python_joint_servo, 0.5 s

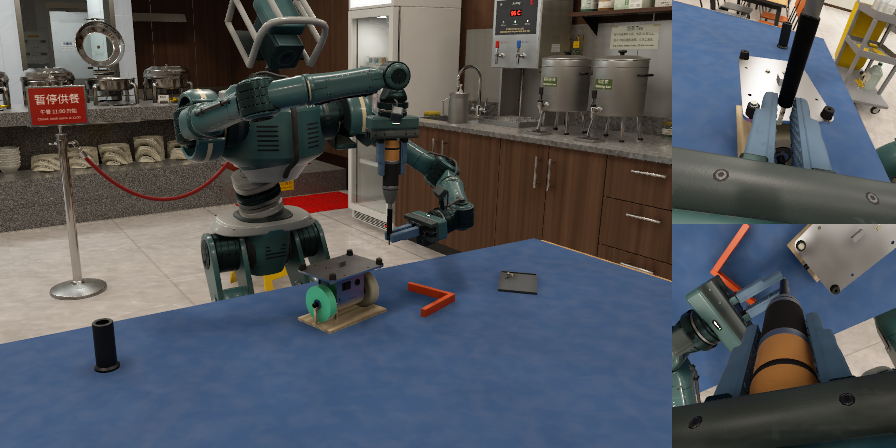R joints 105 -6 -86 70 -77 98 92, 432 105 331, 0 -1 -100, -26 -97 1, 37. L joints 32 52 -50 94 -36 57 -94, 430 114 172, 0 -99 -12, -100 0 0, 13. Torso joints 397. Base. Camera 1632 -723 590, -84 48 -26, 50 87 -1
right.servo_j([1.836, -0.101, -1.495, 1.215, -1.338, 1.711, 1.601])
right.gripper.move(0.037)
left.servo_j([0.565, 0.904, -0.880, 1.640, -0.629, 0.994, -1.649])
left.gripper.move(0.013)
torso.move(0.397)
base.move(0.000, 0.000, 0.000)

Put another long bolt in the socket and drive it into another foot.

right.servo_j([1.854, -0.093, -1.481, 1.221, -1.326, 1.725, 1.606])
right.gripper.move(0.031)
left.servo_j([0.562, 0.911, -0.873, 1.632, -0.623, 1.009, -1.656])
